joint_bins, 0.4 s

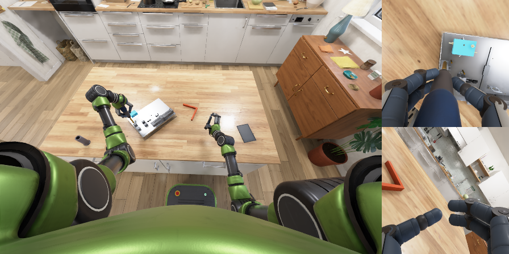R joints -6 -9 97 32 -37 -3, 619 -122 149, 99 12 2, 4 -49 87, 8, tips 0 -13 130, 12 12 130, -12 12 131. L joints 31 27 85 36 -96 116, 595 454 176, -1 3 -100, 74 -67 -3, 19, tips 0 16 144, 12 -18 146, -12 -21 147. Torso joints 647. Base. Camera 101 4 876, 50 2 -87, 4 -100 0

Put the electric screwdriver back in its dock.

128 128 128 128 128 128 15 128 128 128 128 128 128 128 128 128 135 134 145 126 116 151 8 128 128 128 128 128 128 128 128 128 128 128 128 128
